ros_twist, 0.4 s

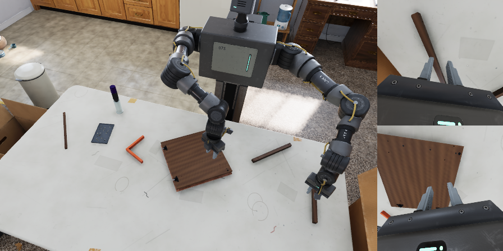R 522 8 157, 0 0 -100, 55 84 0, 36. L 541 519 67, -2 7 -100, -50 -86 -5, 32. Base. Camera 1205 92 1166, -62 -19 -76, -30 95 1

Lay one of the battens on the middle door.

right_twist: {linear: {x: 0.000, y: 0.000, z: 0.000}, angular: {x: 0.00, y: 0.00, z: 0.00}}
right_gripper: {position: 0.036}
left_twist: {linear: {x: 0.037, y: 0.058, z: -0.057}, angular: {x: -0.14, y: -0.04, z: 1.12}}
left_gripper: {position: 0.032}
cmd_vel: {linear: {x: 0.000, y: 0.000}, angular: {z: 0.000}}
